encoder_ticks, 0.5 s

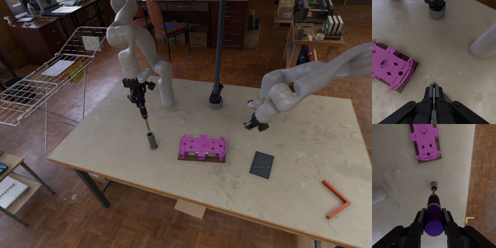R joints -27 21 -53 82 17 86 64, 464 -260 1106, -1 0 -100, 100 0 -1, 31. L joints -49 54 -85 108 29 76 95, 347 257 948, -35 -29 -89, -63 78 0, 2. Camera 1136 250 1712, -66 -28 -69, -32 94 -8
1745,2292,1440,2980,2242,3024,2771,31,1491,2668,1084,3274,2375,2916,3131,2

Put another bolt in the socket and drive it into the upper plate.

1745,2291,1440,2978,2241,3025,2771,15,1585,2827,1113,3203,2272,2971,3156,0
